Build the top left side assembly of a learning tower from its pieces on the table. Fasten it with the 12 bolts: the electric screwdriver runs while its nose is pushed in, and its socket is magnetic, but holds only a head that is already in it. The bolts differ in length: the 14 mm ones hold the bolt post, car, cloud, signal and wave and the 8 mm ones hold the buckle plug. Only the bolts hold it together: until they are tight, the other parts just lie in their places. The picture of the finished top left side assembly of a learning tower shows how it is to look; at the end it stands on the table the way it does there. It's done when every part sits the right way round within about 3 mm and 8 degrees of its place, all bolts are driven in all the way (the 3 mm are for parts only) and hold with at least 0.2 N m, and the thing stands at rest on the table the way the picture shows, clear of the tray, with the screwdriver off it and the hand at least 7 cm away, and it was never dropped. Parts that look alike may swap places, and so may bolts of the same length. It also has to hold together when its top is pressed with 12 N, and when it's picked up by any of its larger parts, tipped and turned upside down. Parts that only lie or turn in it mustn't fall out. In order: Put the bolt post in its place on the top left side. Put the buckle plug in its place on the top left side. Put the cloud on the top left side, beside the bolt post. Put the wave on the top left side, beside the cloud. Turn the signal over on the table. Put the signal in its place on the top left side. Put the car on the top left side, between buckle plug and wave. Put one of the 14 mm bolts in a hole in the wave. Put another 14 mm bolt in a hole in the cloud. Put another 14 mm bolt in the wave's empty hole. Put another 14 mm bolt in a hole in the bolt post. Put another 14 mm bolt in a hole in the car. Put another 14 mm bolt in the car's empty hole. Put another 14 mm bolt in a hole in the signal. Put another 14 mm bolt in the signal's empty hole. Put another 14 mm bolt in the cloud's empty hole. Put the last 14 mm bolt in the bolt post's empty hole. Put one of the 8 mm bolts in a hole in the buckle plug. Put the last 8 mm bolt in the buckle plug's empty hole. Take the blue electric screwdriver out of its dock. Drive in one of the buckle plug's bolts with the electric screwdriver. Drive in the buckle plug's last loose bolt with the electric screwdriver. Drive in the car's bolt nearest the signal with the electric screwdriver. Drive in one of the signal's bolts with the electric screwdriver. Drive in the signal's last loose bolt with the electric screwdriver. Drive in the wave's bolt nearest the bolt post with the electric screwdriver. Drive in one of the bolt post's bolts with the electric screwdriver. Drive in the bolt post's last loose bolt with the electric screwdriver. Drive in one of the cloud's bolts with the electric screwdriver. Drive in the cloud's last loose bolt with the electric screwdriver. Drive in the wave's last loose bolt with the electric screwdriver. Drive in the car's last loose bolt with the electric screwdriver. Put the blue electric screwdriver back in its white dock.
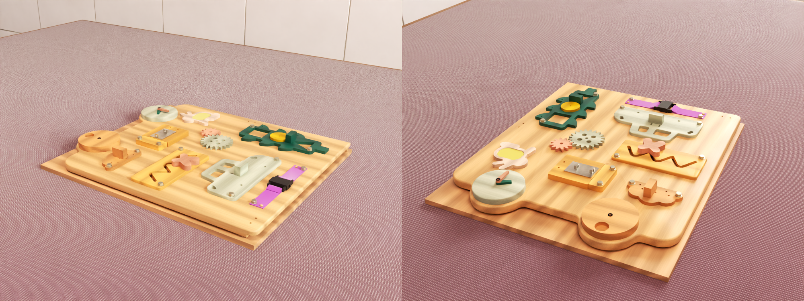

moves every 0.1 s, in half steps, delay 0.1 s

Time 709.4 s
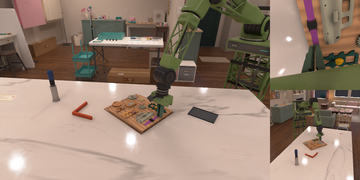C527 R535648451494599489426503568006e591489495

hold
hold
hold
hold
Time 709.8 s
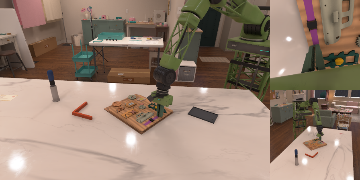C527 R535648451494599489426503568006e591489495

hold
hold
hold
hold
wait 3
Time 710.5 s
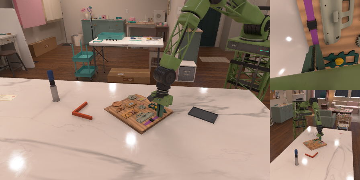C527 R535648451494599489426503568006e591489495

hold
hold
hold
hold
hold
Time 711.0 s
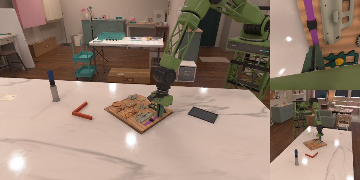C527 R535648451494599489426503568006e591489495

hold
hold
hold
hold
hold
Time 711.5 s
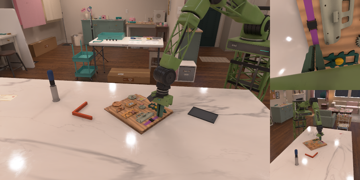C527 R535648451494599489426503568006e591489495

hold
hold
hold
hold
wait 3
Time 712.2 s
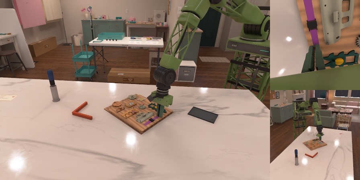C527 R535648451494599489426503568006e591489495

hold
hold
hold
hold
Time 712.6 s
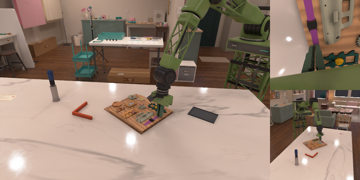C527 R535648451494599489426503568006e591489495

hold
hold
hold
hold
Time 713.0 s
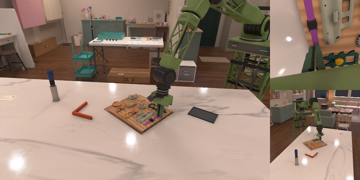C527 R535648451494599489426503568006e591489495

hold
hold
hold
hold
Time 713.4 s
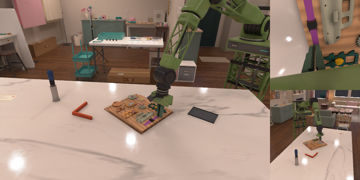C527 R535648451494599489426503568006e591489495

hold
hold
hold
hold
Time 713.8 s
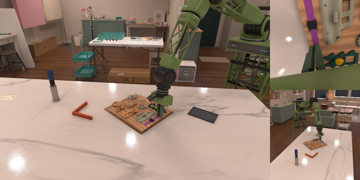C527 R535648451494599489426503568006e591489495

hold
R501502502
hold
R501502502500500500514
R501502502500500500504
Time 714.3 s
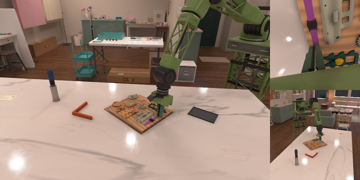C527 R535648451494599489426503568006e591489495

R501500502
R498494501
R500482500
R508466497502500496500
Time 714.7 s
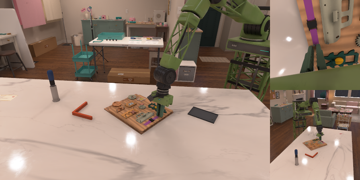C527 R535647451494599489426503568010e592487496

R521454495506498491500
R542462494510496483500
R563480494517494474500
R584494489525492466500
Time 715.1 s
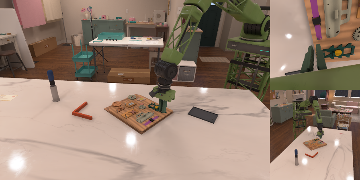C527 R542639450503600494425506566010e595483493

R603498488531490460500
R612500487536488457500
R613500489539488454500
R615500488543488457500
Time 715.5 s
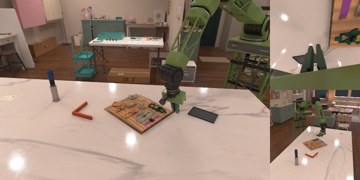C527 R564638448532593519423513563010e601492482

R615502488545486460500
R612504487548486460500
R607506491549486462500
R594512490547486466500
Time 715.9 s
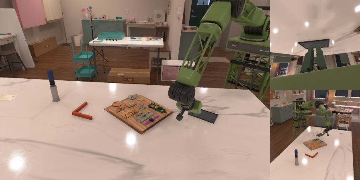C527 R588638445552569550422516560010e609511467

R580518487541488472500
R557520491531490482500
R537514497519494489500
R519506499510498493500
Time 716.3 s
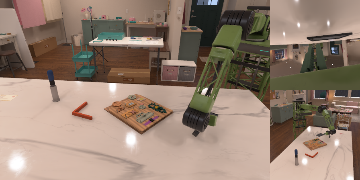C527 R603642443557544570419513557010e617528457

hold
hold
hold
hold
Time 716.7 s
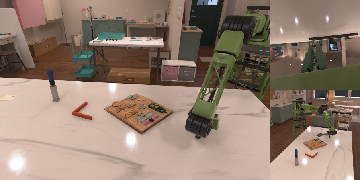C527 R605642443557540571419513557010e617530457

hold
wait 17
R503502505
R509504513
R517506522500498500500
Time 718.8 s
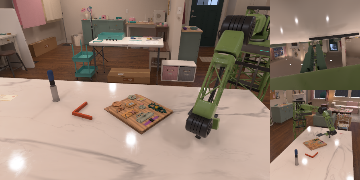C527 R606643444558540571419513558010e617529457

R522508529
R523510530
R519510528
R515512519500498500500
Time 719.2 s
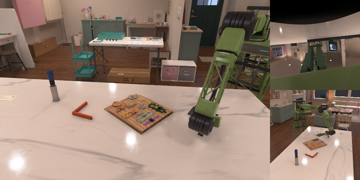C527 R610645450557540572419514557010e617525457

R511512512
R504510507
R501506504
hold
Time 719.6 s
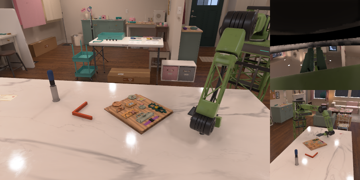C527 R612647452556540572418514556010e617526457

R502502499
hold
R500502500500500500495
R500502500500500500495
R500500500500500500493
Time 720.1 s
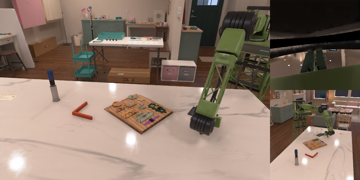C527 R612647452556540572418514556006e617526457

hold
hold
hold
hold
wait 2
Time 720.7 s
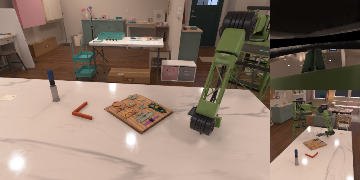C527 R612647452556540572418514556006e617526457

hold
R500502500
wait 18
R500498500
R500492500
R499482498
R497470499
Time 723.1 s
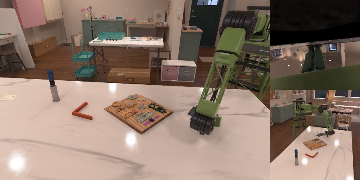C527 R612645452556540572418514556006e617524457

R490462499497502502500
R475462495490504507500
R454472492484506508500
R434486491477508516500
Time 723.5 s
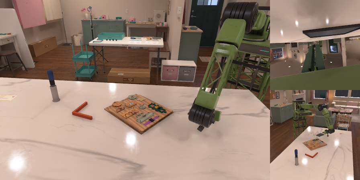C527 R606637451556547568419514557006e615515461

R418498493472510519500
R406500486468510524500
R398504482466510525500
R399502479467510527500
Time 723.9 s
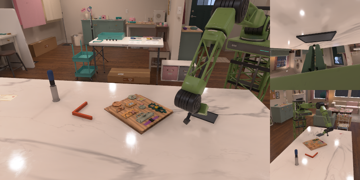C527 R586637448551569551421514560006e607506470

R401504478469510526500
R401506478470508527500
R401504478470508527500
R401500478470508527500
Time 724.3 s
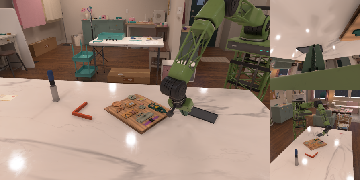C527 R565638444539587530423513562006e600500479

R399502479473508528500
R398502482474508530500
R400500480474508530500
R398502482476508528500
